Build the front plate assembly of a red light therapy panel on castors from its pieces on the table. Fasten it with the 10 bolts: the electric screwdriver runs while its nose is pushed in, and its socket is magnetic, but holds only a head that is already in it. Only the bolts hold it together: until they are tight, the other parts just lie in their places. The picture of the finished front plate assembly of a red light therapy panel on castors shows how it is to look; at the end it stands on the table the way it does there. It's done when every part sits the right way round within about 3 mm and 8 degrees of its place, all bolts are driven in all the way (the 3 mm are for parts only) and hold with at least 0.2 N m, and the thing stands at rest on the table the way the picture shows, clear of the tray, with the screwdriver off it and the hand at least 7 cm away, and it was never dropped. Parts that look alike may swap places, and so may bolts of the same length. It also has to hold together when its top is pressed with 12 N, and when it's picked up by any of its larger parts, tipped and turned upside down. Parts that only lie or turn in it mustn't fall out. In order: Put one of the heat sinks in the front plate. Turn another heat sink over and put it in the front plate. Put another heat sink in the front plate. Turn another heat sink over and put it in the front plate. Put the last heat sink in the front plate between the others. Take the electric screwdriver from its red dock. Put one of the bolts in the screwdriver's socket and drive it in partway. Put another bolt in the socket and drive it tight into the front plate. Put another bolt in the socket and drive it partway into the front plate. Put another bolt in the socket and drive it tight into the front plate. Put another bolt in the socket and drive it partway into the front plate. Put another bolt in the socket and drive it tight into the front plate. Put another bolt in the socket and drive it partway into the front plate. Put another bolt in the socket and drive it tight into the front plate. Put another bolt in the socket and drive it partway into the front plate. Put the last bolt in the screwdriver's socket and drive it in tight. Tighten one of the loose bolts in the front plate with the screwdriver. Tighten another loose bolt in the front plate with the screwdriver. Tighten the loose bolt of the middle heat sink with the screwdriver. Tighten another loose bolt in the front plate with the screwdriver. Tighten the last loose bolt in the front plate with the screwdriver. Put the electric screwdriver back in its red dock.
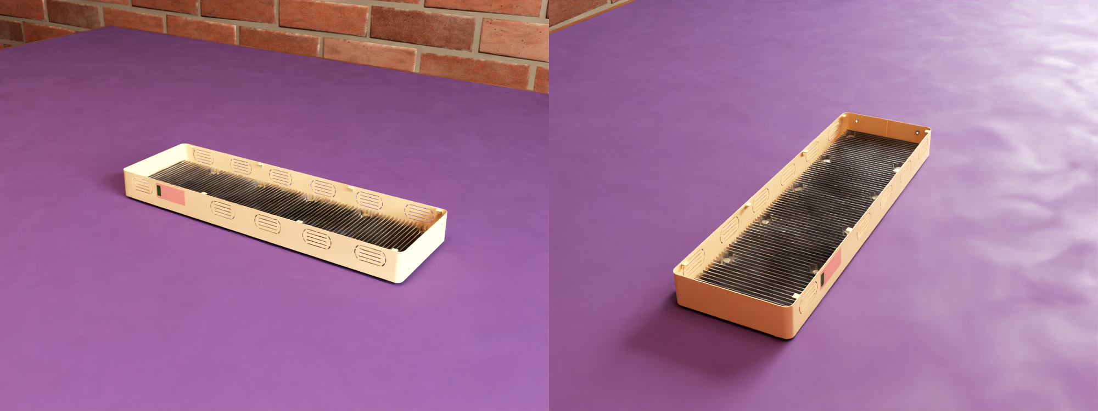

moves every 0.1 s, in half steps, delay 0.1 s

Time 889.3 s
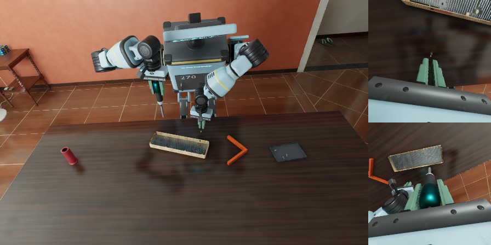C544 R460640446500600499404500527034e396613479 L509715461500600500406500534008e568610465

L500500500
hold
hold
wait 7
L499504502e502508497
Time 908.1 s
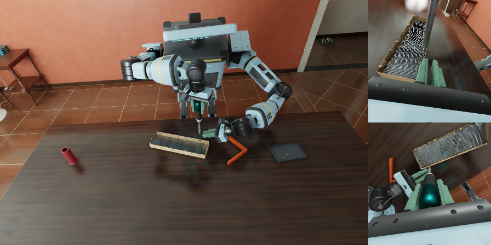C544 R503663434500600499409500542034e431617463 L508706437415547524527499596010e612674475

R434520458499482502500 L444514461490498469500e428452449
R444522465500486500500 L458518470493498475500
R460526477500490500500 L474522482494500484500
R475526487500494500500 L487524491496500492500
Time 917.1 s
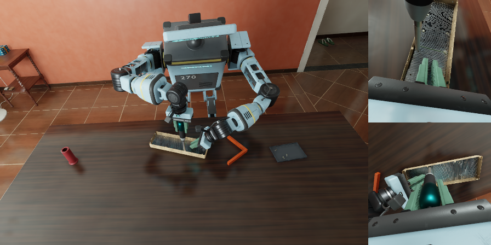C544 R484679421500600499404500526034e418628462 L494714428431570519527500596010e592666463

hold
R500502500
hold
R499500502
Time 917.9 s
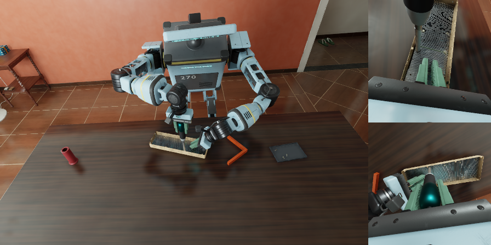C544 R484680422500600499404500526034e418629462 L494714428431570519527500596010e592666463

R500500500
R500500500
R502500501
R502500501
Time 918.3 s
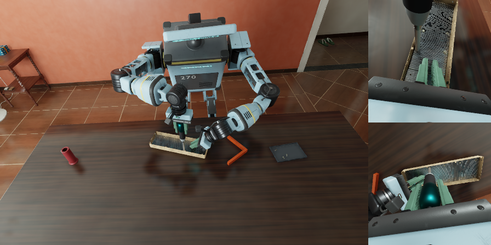C544 R484681421500600499404500526034e418629462 L494714428431570519527500596010e592666463

hold
R500500500
hold
R500500500
R500500500
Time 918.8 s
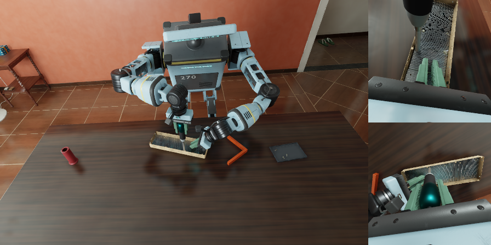C544 R484681422500600499404500526034e418630462 L494714428431570519527500596010e592666463

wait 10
R500502500
R500506500
R500508500
R500510500
R500510500
R500510500
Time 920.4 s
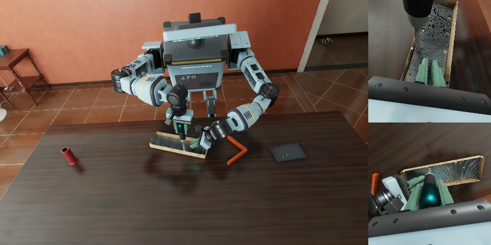C544 R484682422500600499404500526034e418630462 L494714428431570519527500596010e592666463

R500510500
hold
hold
hold
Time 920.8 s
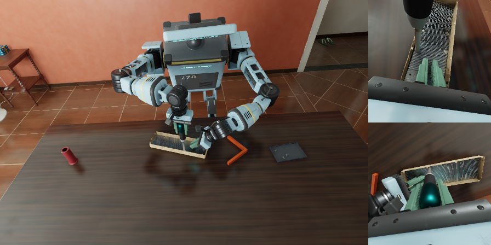C544 R484682422500600499404500526034e418630462 L494714428431570519527500596010e592666463

hold
hold
hold
hold
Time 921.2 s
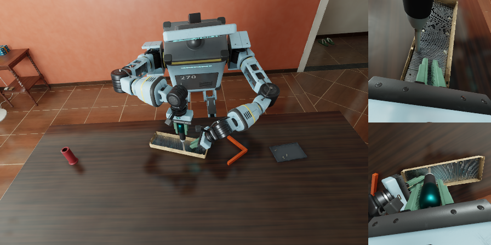C544 R484682422500600499404500526034e418630462 L494714428431570519527500596010e592666463

hold
hold
hold
hold
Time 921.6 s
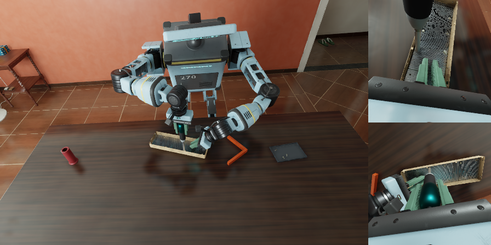C544 R484682422500600499404500526034e418630462 L494714428431570519527500596010e592666463

R500504500
R500500500
R500498500
hold
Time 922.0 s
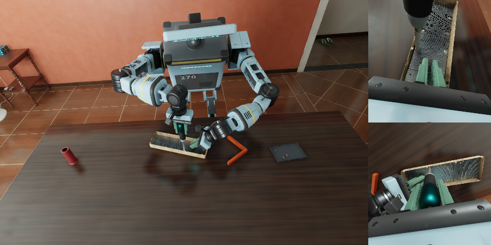C544 R484682422500600499404500526034e418630462 L494714428431570519527500596010e592666463

hold
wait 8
L500504500
L500508500
L500512500
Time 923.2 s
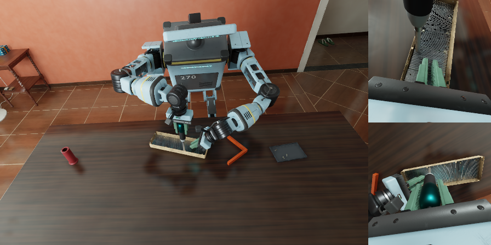C544 R484682422500600499404500526034e418630462 L494715428431570519527500596010e592666463

L500512500
L500510500
hold
hold
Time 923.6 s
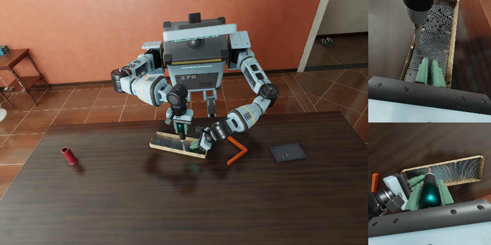C544 R484682422500600499404500526034e418630462 L494716428431570519527500596010e592667464

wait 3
R500498500
R500496500
R500492500
R501488498
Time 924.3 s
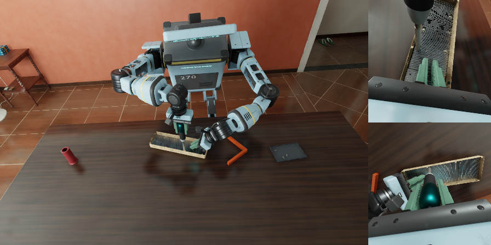C544 R484682422500600499404500526034e418630462 L494716427431570519527500596010e592667464

hold
hold
L500508500
R498498499
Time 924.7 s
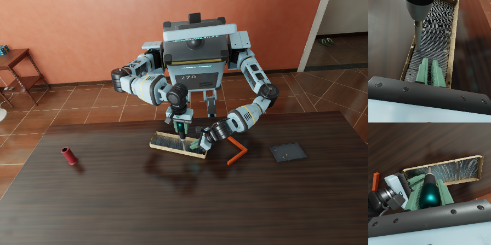C544 R484680422500600499404500526034e418629462 L493716427431570519527500596010e592667464

hold
hold
hold
hold
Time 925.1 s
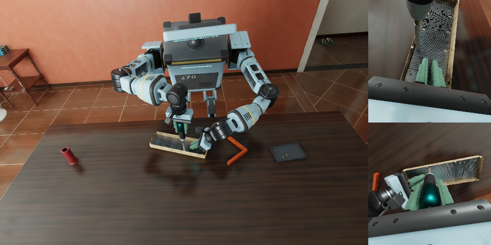C544 R484680422500600499404500526034e418629462 L493716427431570519527500596010e592667464

hold
hold
hold
hold
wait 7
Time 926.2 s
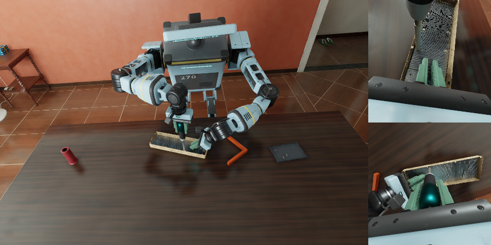C544 R484680422500600499404500526034e418629462 L493716427431570519527500596010e592667464

hold
hold
hold
hold
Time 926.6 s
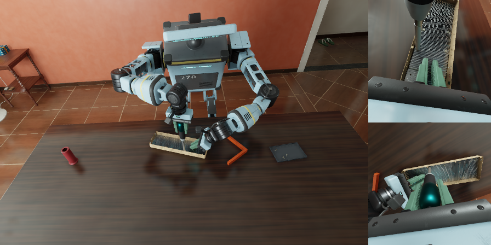C544 R484680422500600499404500526034e418629462 L493716427431570519527500596010e592667464

hold
hold
hold
hold
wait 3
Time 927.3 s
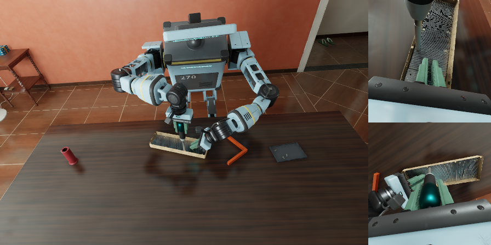C544 R484680422500600499404500526034e418629462 L493716427431570519527500596010e592667464

hold
hold
hold
hold
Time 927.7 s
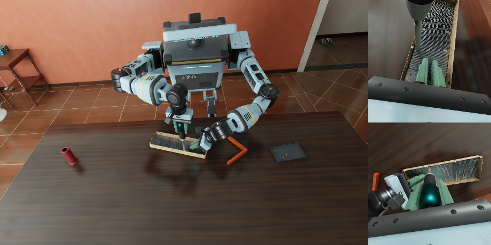C544 R484680422500600499404500526034e418629462 L493716427431570519527500596010e592667464

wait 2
R500498500 L500506500
R500496500 L502500501
R500490500 L503492500501498498500
R500484500 L508478499505494496500
R500480500e502484504 L517466500510486493500
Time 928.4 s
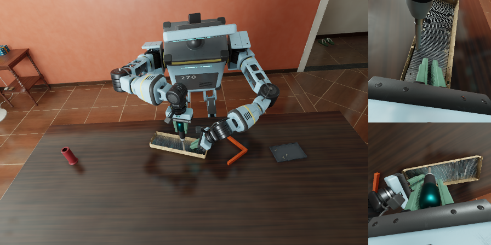C544 R484679421500600499404500526034e418629462 L494714427432570519526499597010e592667464

R500480500 L533464499520474489500e529464501
R502478501 L550470496528464485500
R508476503 L562474492535454481500
R510480507 L572484495542446478503
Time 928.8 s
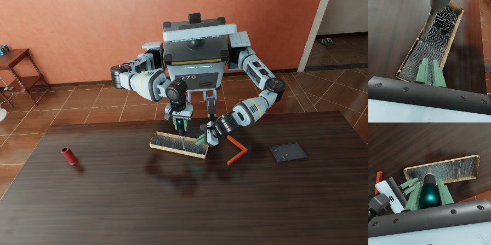C544 R484675422500600499404500526034e418625463 L502707427435574516502481598010e598659464

R517478510 L575482494544440480503
R521478515 L578482494544438480496
R526478518 L578482494541438480500
R529480521 L576484493539438479500
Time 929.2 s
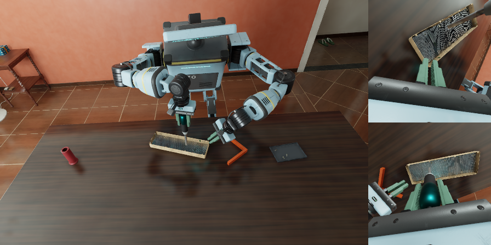C544 R488670424500600499404500526034e421623463 L519703425440579512456454577007e609651468

R529482521 L576484493538436481500e535456523
R529480521 L576482493537436482500
R529478521 L577484491536436484500
R531480519 L579490492534434483500
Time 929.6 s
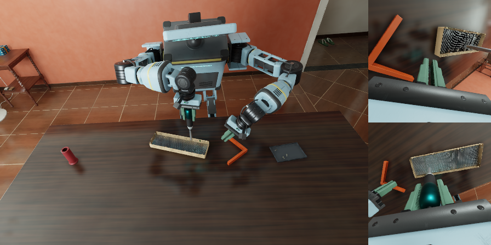C544 R495666429500600499404500526034e425620463 L536700423447584508421447532007e618642473

R529480518 L577496491534432483500
R529480518 L575504492533432484500
R529478518 L577510491530430485500
R532478518 L578514494529430486500e524482525
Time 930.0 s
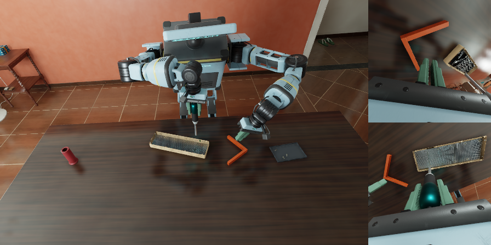C544 R501662433500600499404500526034e430617463 L553699421454589505414457474007e624638479

R532480518 L578518494526428487500
R532482518 L577520491526428487500
R531482519 L577520491525428488500
R532478520 L578518494523428489500
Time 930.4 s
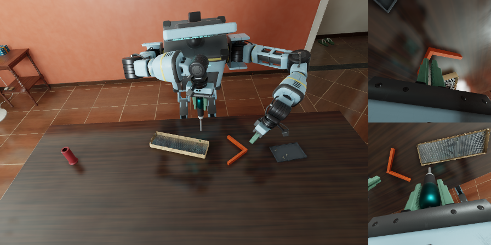C544 R508658437500600499404500526034e435614463 L571703420462592500439475425007e629635484

R529478521 L578516497521428491500
R529480521 L574516496521428491500e512490518
R531480519 L571520494519430491500
R531480519 L562522495515438493500
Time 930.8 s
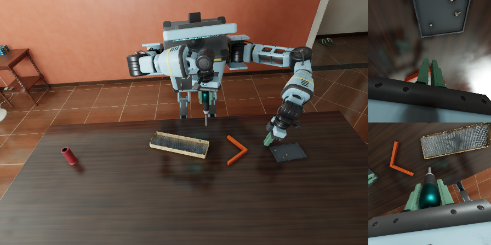C544 R515654441500600499404500526034e441612464 L588708419470595497487492401007e633634488

R524480517 L550522496511452495500
R518486515 L534522497508468496500
R513490509 L517518497505484496500e501512498
R508492506 L507514497501494498500
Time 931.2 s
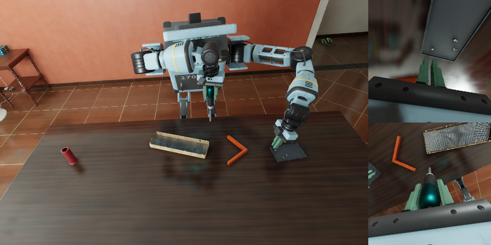C544 R520650445500600499404500526034e446610465 L597712417474597495519500402007e634635490

R503496502 L503506500500498500500
hold
hold
L500500500
hold
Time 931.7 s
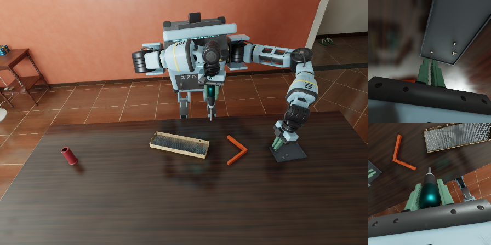C544 R521650445500600499404500526034e447609465 L598713417475597495521500402007e635636490

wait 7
L500502500500496500500
L500510497500486500500
L502516497500482500500
L501518498500488500500
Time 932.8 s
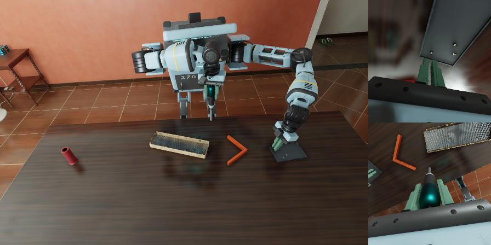C544 R521650445500600499404500526034e447609465 L598714417475597494525500403007e635636490

L500518500
L500516500
L500512500
L500508500
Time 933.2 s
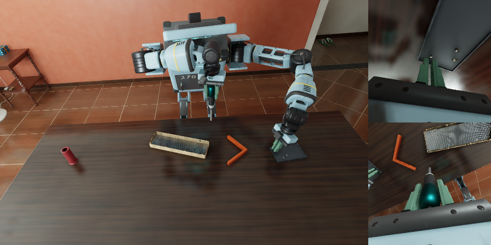C544 R521650445500600499404500526034e447609465 L598718417475597492530500405007e634638490

L500506500
hold
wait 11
L500500500500500500493
hold
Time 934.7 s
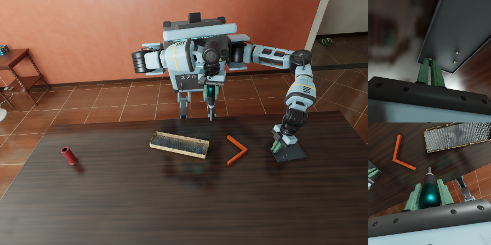C544 R521650445500600499404500526034e447609465 L598719417475597492530500405007e634638489

hold
hold
hold
hold
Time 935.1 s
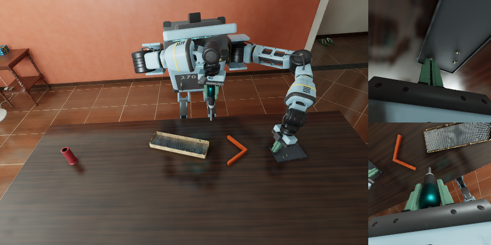C544 R521650445500600499404500526034e447609465 L598719417475597492530500405002e634638489

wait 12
L500494500
L500488500500502500500
R500500500 L494480501497508500500
R501502498 L487476505496518502500
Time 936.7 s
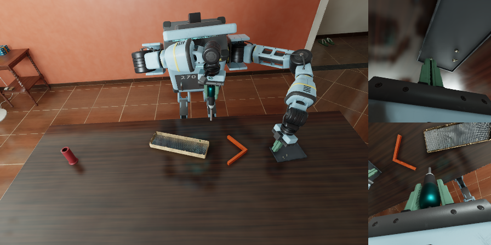C544 R521650445500600499404500526034e447609465 L598718417475597492529500404002e634638490

R500502500 L476476510494532505500
R500502500 L466480513490546507500
R500502500 L460486516486560510500
R500504500 L451490517482568512500
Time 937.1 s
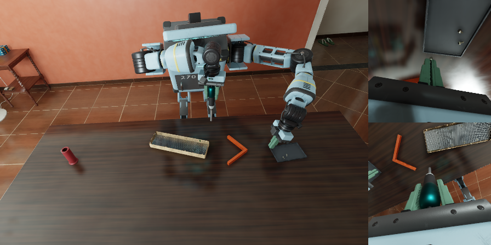C544 R521651445500600499404500526034e447610465 L592713419469595494501494400002e635638491

L450494516479570512500
R500502500 L450496519478570514500
R502502501 L450494519475570514500
L453494518474568516500e500510497
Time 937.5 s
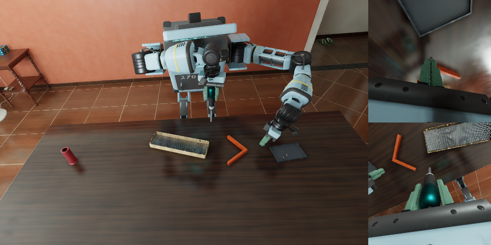C544 R521652445500600499404500526034e447610465 L581712423458591499452476416002e636641491

R500500500 L452494520471568516500
R500500500 L451490517468566517500
R500500500 L450490516467566519500
R500504500 L451496517467566519500
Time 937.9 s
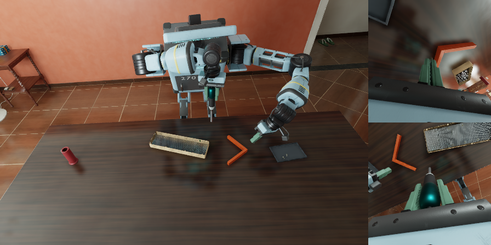C544 R521652445500600499404500526034e447611465 L570710427447585503422453458002e636644491

R500502500500502500500 L451496517465564519500
R500502500 L450494519461562521500
R500502500 L450494519459560523500e493516495
R500502500 L451494517459558523500
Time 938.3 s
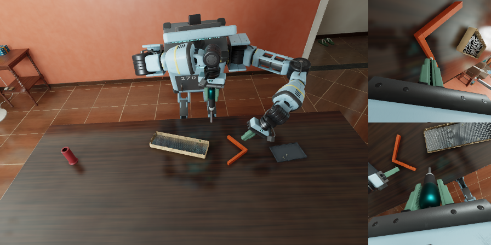C544 R521653445500600499404500527034e447612464 L559709431438578508423437512002e635649489

R500502500 L451494517458558524500
R500506500 L452496520457556523500
R500500500 L452492520454554524500
R499500502 L452492520453552525500
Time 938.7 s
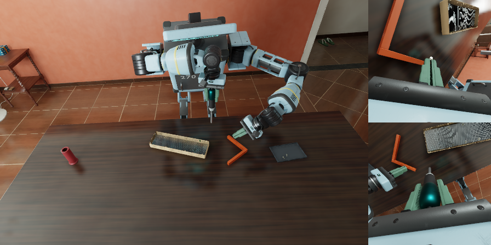C544 R521654445500600499404500527034e447611464 L548707435429569513451438562002e633654488

R499502502 L451492517452550527500
R500502500 L451492517450550529500
R500502500 L452494520450548529500
R500502500 L452494520449546527500e487528491
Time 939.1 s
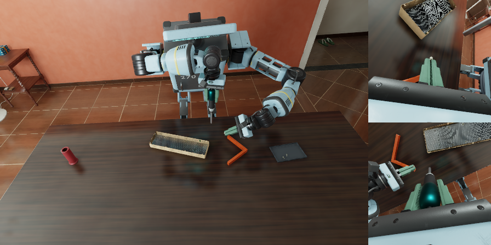C544 R521655445500600499404500527034e447612464 L537706439422560518492462592002e631660487

R500502500 L451494517454538526500
R500500500 L452494515462530522500
R500500500 L459494513474522516500
R500502500 L465498512484514508500
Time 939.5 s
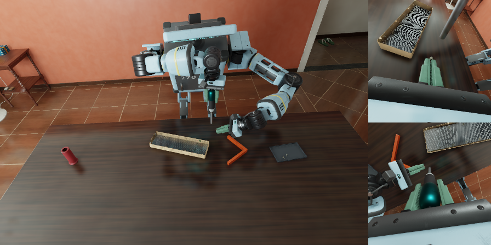C544 R521656445500600499404500527034e447612464 L527704443417551522523494597002e627667485

L474500509492506504500
R500500500 L484500506
hold
L499500502
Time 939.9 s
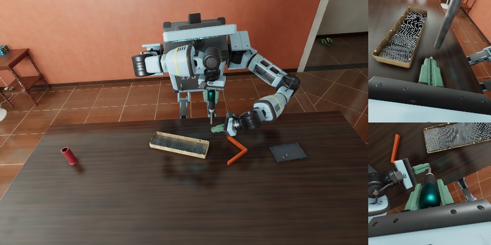C544 R521656445500600499404500527034e447613464 L522704444417550523527500596002e625669483

hold
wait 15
R501508498500512500500
R501518496500528500500
R501524496500536500500
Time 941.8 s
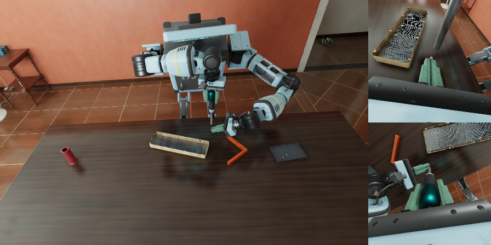C544 R521657445500600499405500531034e447613464 L522704444417550523527500596002e625669483

R500522497500540500500
R500518500500538500500
R499512502500536500500
R499506502500524500500
